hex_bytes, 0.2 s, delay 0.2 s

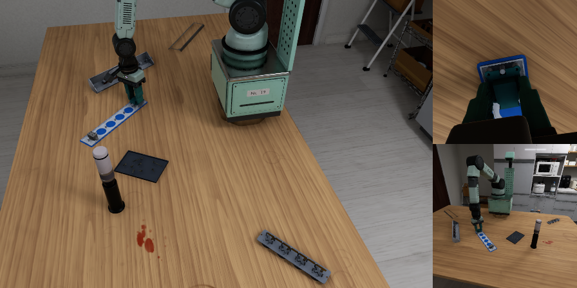R -298 829 1105, 4 100 -1, 85 -4 -52, 33. Camera 859, 1 70 72, 100 -2 0

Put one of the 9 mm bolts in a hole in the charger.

7C98187348297FD7AADD2
